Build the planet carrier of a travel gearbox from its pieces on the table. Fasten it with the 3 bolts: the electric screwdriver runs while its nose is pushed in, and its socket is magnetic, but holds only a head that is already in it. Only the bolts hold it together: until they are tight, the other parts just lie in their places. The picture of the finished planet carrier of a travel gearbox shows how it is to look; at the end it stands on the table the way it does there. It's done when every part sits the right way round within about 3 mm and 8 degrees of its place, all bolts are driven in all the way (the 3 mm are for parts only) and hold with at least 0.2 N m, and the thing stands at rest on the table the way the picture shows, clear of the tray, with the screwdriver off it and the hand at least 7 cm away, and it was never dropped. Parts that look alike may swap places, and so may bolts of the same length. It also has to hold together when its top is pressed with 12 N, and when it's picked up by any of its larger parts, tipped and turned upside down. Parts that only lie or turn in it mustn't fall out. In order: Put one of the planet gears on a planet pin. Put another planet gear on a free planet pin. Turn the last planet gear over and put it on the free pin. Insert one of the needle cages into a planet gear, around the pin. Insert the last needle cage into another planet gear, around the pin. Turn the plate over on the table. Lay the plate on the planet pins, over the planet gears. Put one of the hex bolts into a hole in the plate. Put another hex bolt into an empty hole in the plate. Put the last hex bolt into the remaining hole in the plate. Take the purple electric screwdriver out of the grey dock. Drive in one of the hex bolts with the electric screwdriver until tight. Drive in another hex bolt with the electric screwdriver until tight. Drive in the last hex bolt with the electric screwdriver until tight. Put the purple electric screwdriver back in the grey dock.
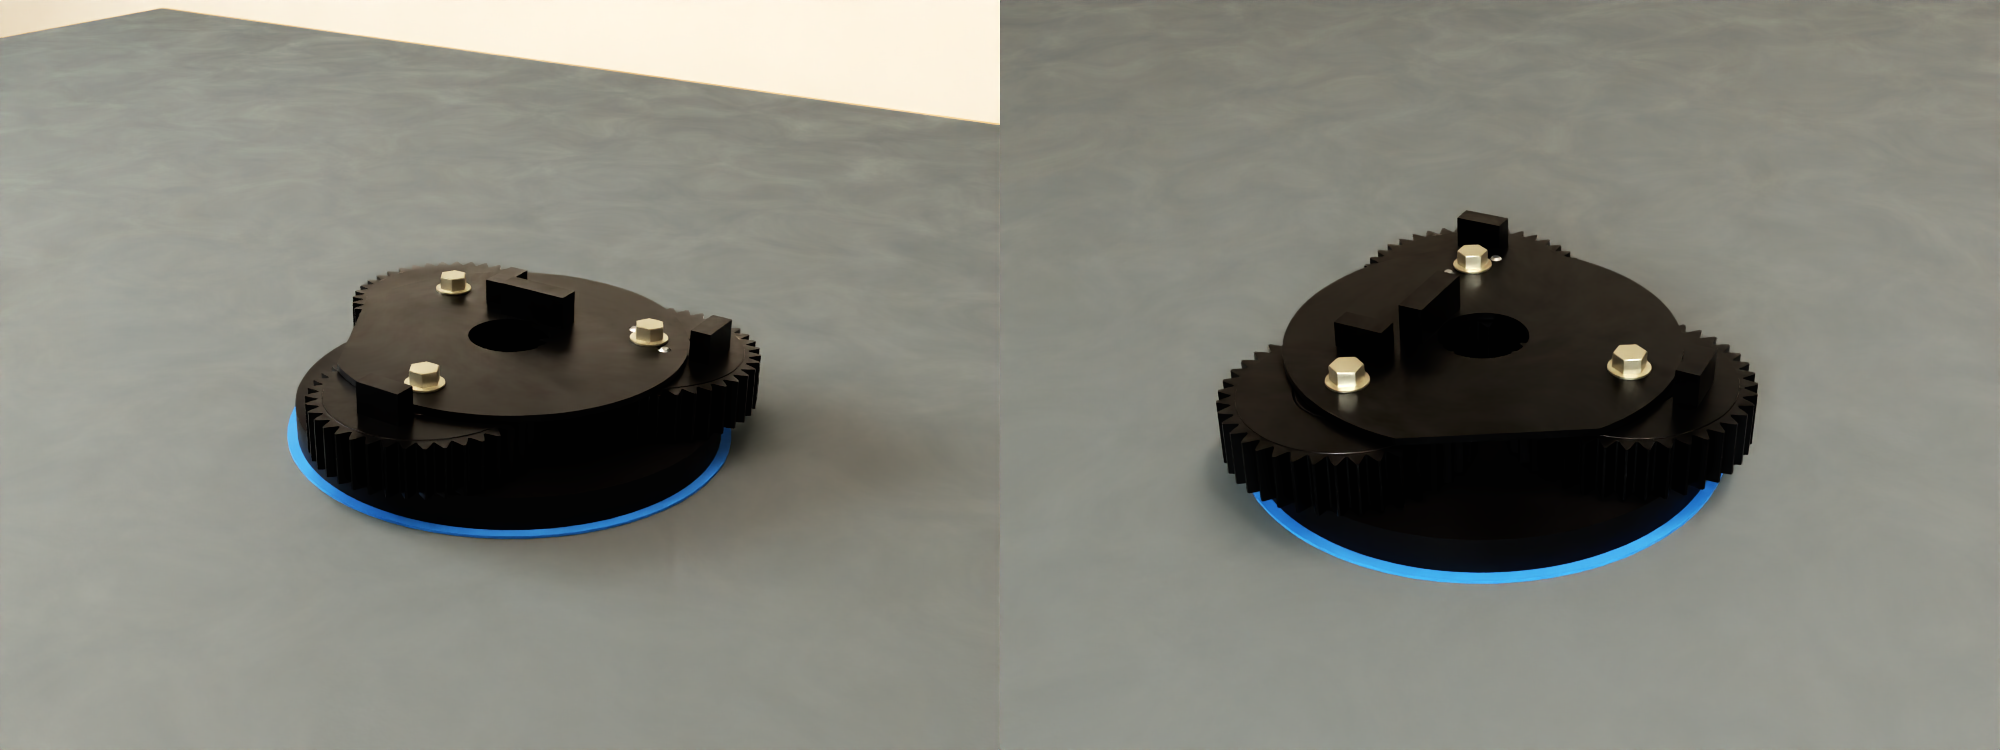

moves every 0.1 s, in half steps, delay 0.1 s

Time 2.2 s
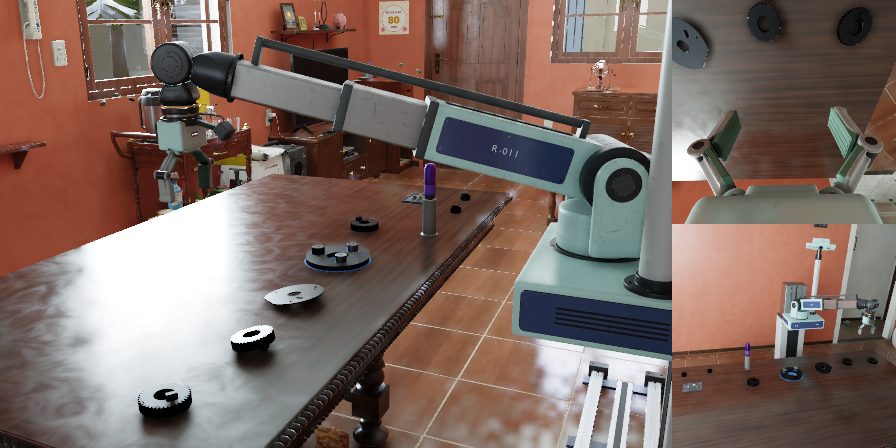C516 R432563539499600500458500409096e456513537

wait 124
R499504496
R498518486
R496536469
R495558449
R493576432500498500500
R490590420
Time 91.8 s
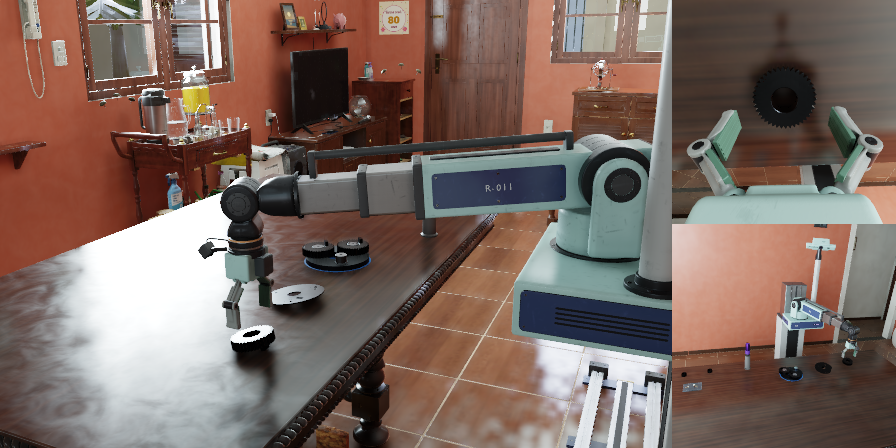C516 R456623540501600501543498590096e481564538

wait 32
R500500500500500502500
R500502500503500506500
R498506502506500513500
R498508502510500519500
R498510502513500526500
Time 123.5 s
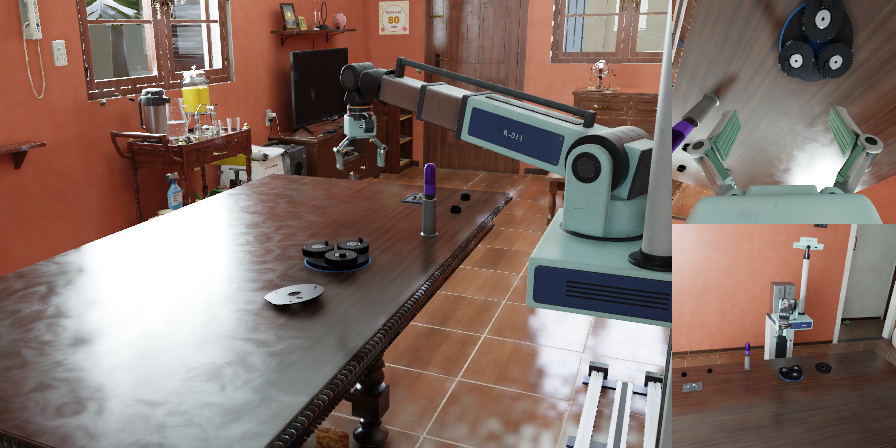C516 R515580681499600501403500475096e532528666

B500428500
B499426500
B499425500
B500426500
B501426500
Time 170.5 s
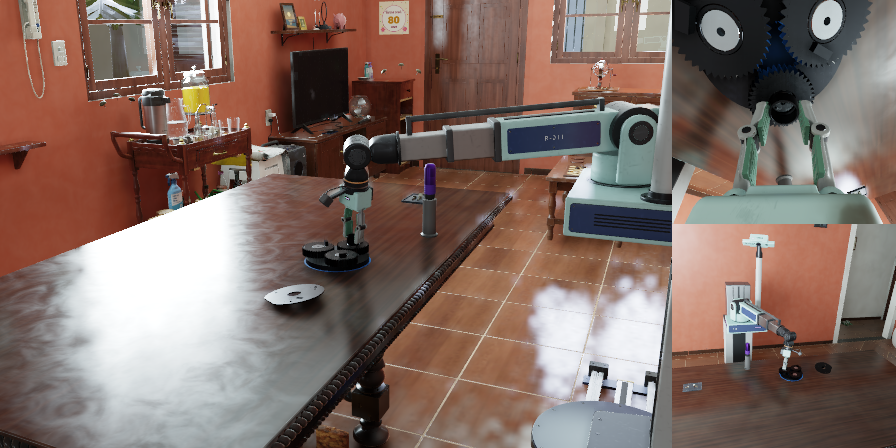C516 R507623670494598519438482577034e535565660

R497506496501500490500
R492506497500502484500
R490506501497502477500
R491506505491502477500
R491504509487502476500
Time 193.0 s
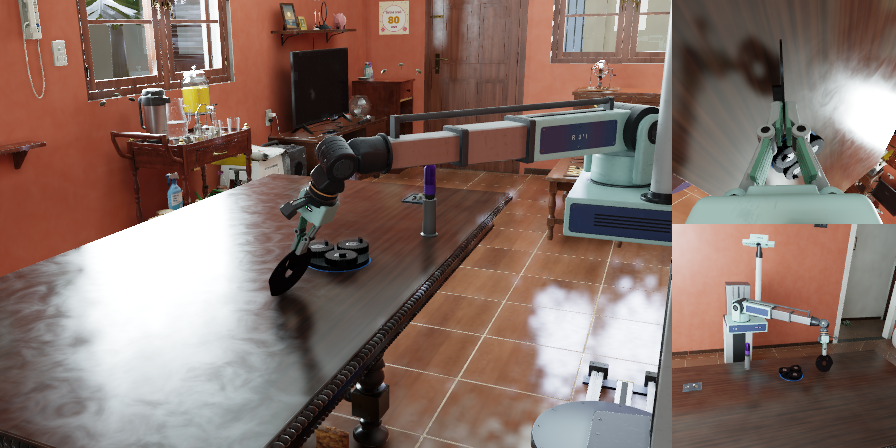C516 R476605597471593524427462556002e513551595

R484476512451512443500
R486490512451514443500
R484502512449514443500
R484512512449514445500
R482526514447512445500
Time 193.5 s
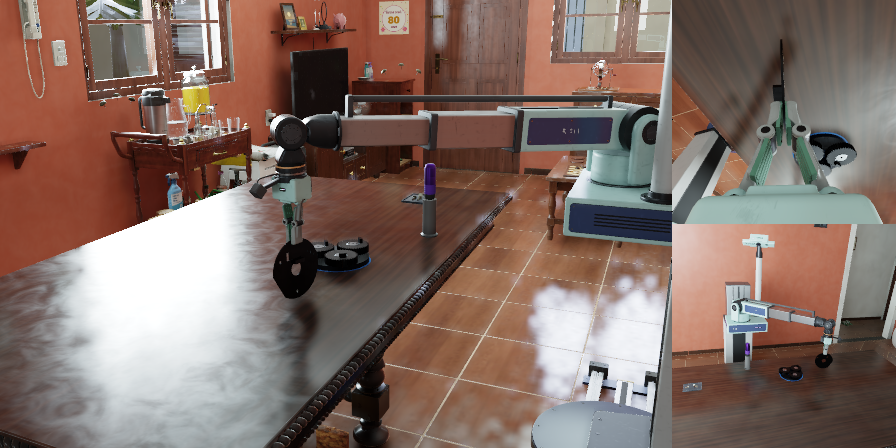C516 R473602599509599494427511567002e490547612

R484536514448512449500
R484542516450512451500
R486546512457510458500
R491550507464508465500
R496552499473506474529
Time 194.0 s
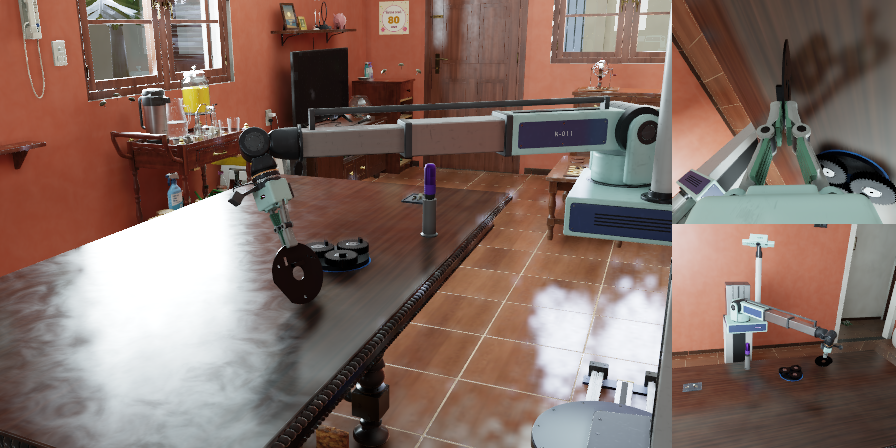C516 R469606603536585462442552562003e472559630

R503544494
hold
hold
hold
hold
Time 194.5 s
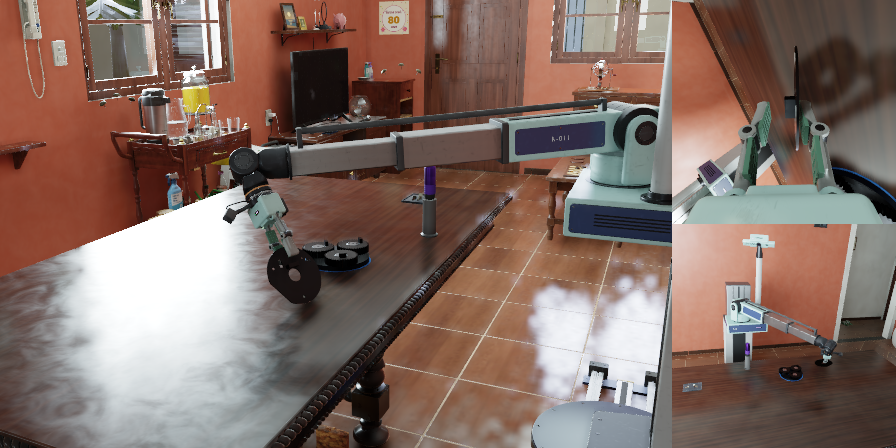C516 R469612602543578454448563558032e470567633

R496508503502500502500
R491522511507500507500
R481542520515500512500
R473566525522500519500
R470580526527500524500
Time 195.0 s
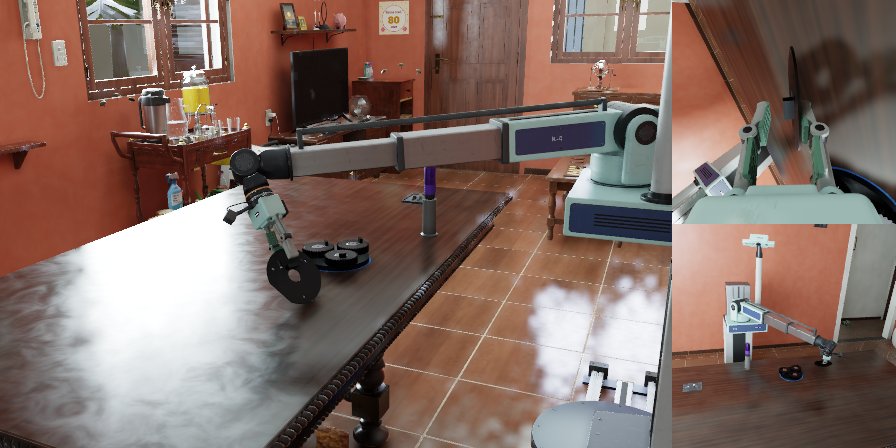C516 R467616604540581457446559560032e470569633

R475584523529500526500
R481574520527500524500
R486564516521500521500
R486552516518500516500
R484538518
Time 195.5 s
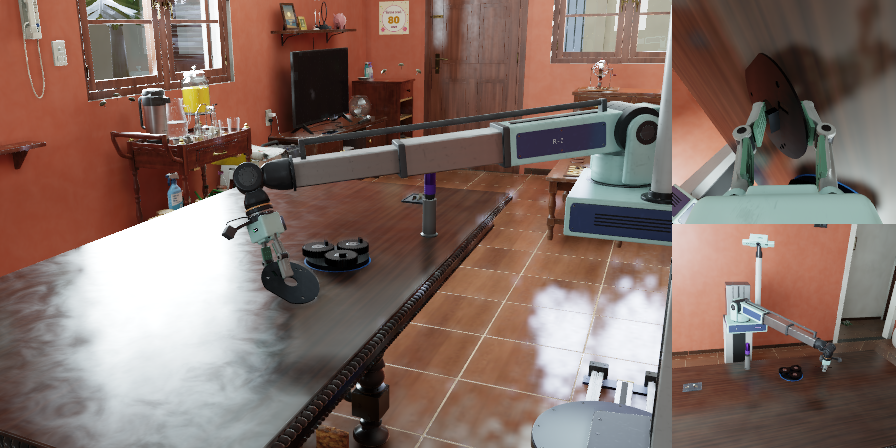C516 R463628608529591469439542567043e472575630

R483522520
hold
hold
hold
R493508507
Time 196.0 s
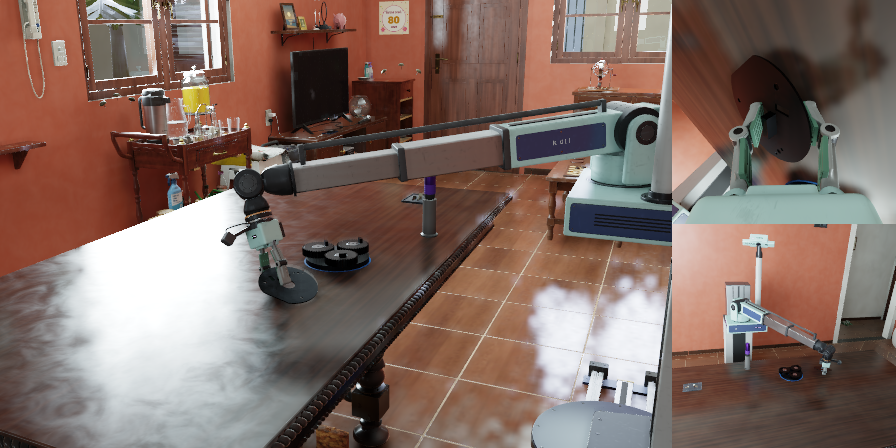C516 R462631610527592471439540568046e471577631

hold
hold
hold
hold
hold
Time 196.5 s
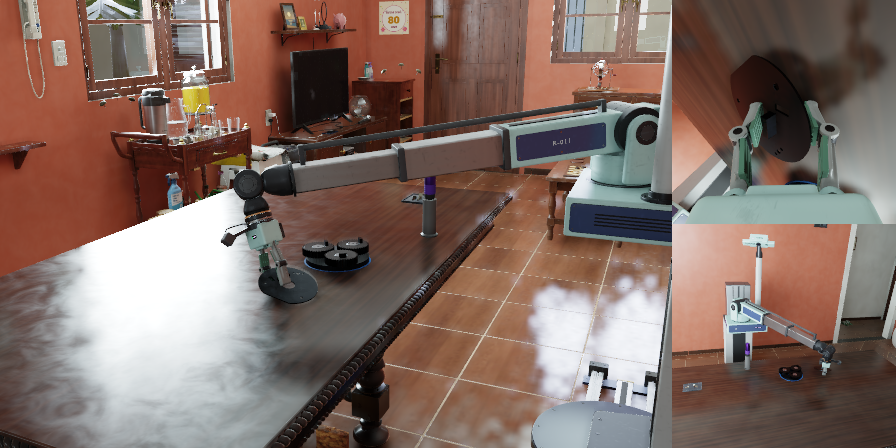C516 R462631610527592471439540568047e471577631

R495500505
R497484504509500507500
R500466498513500512500
R510454487520500517500
R517452476527500524500
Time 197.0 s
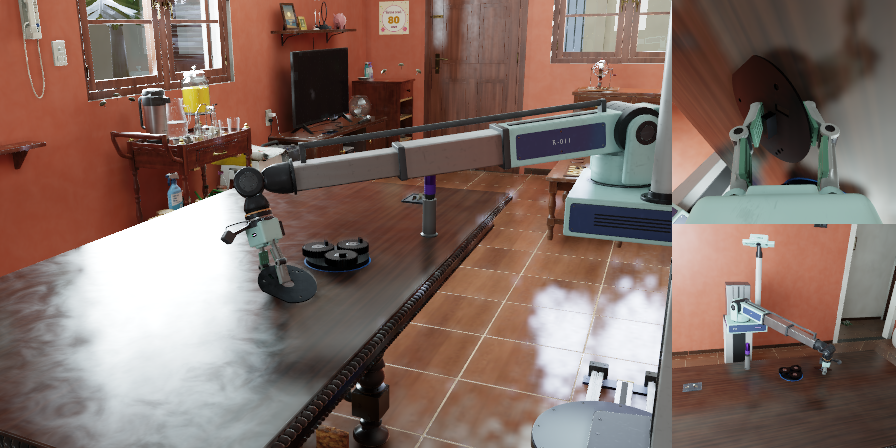C516 R462629610525593474438536569043e473572629

R524462469533500528490
R526472467536500533500
R529484465536500533490
R526500467533500528500
R521520475523500521500
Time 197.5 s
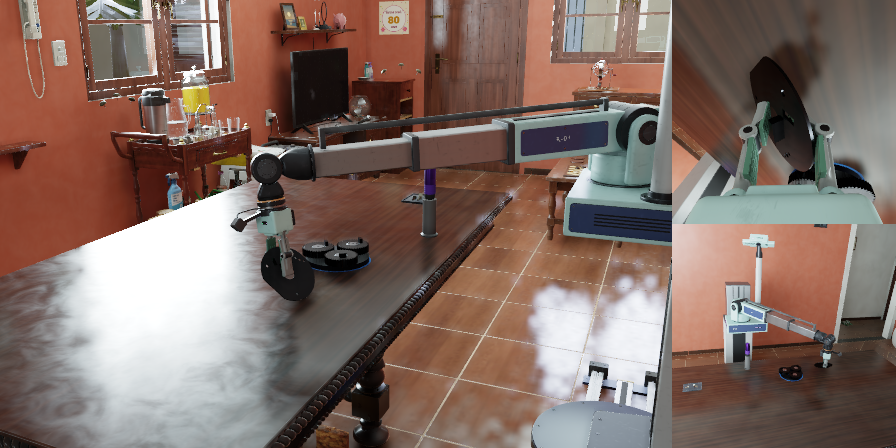C516 R466622605508599493433510574029e487563615

R491508507493500493500
R486508514
R484506516485500488503
hold
hold
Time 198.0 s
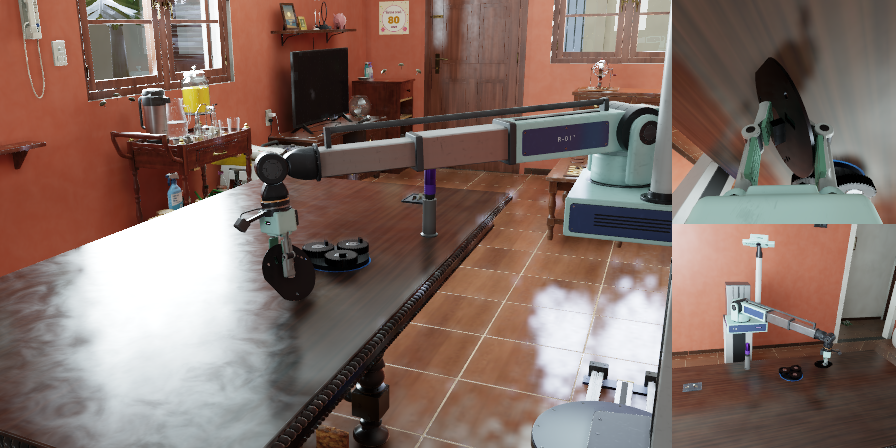C516 R466622605509599492433512574032e485564617

hold
R500500500
hold
hold
hold
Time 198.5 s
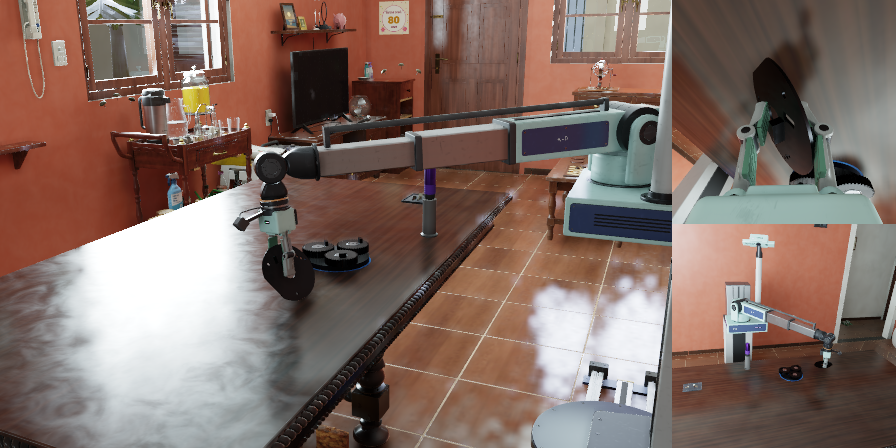C516 R466622605509599492433512574035e485564617

hold
hold
hold
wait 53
R502498500496498497500
R504496501495498495504
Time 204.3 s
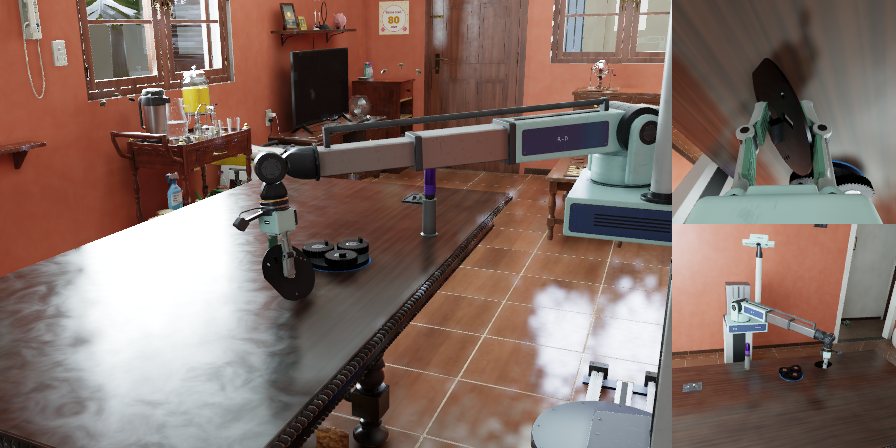C516 R466622605509599491433512573036e485564617

R504496503493496493500
R506496503491496491500
R504494503491496491500
R504494503491496491500
R504494503491496491500
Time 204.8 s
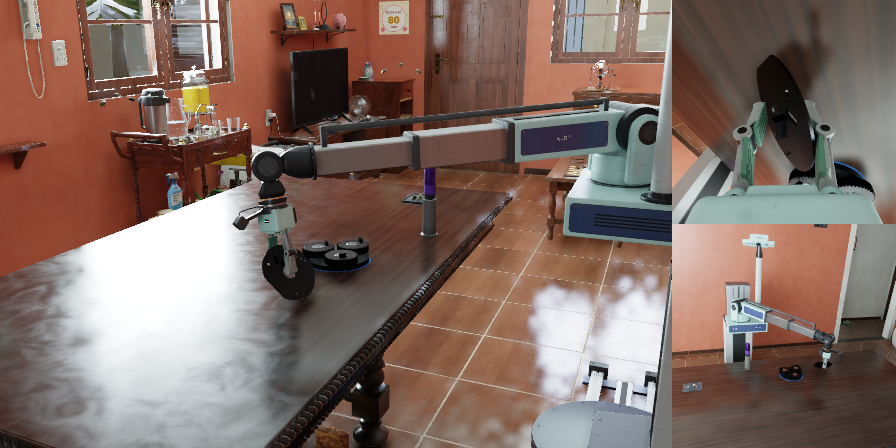C516 R466621606515598486432521571040e483564620

R504494503491496491500
R504496503491496491500
R504494503491496491500
R501494504491498491500
R501494504491498491505
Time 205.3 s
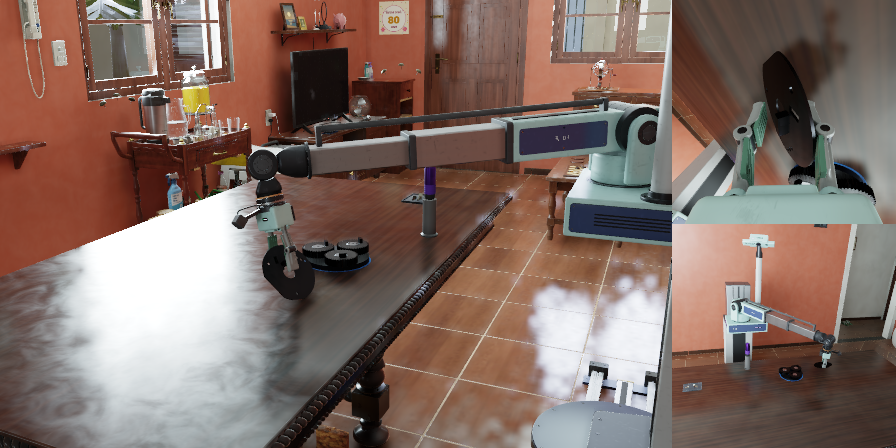C516 R467620606521596481432528568040e480564623

R499492506491498491500
R497492506491498491503
R495490507491500491500
R495488507491500491500
R493488507491500491500
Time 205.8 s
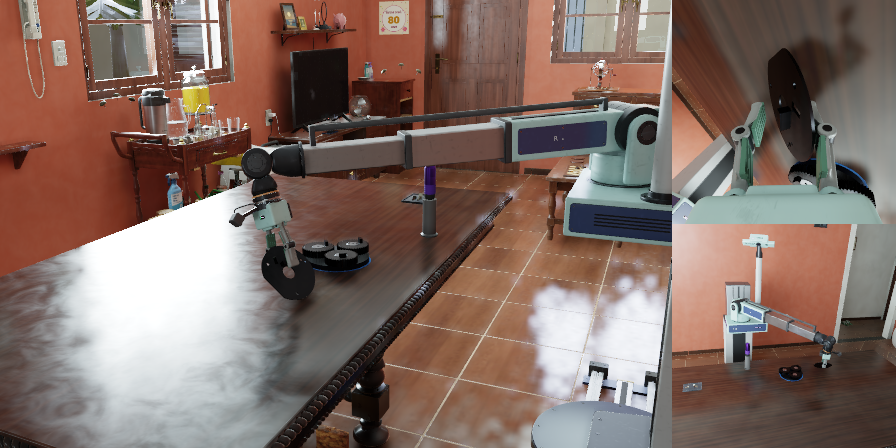C516 R467619608527593476434536566043e476564627

R493488509491500491503
R488488513491500491500
R486488516491500491505
R482488518491500491500
R479490519491500491504
